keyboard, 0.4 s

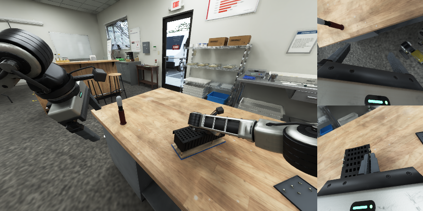R 331 359 446, 82 46 34, 38 0 -93, 6. L -198 193 275, 11 91 41, 31 36 -88, 108. Base. Camera 482, 0 45 89, 100 0 0

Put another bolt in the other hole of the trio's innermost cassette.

R> z15
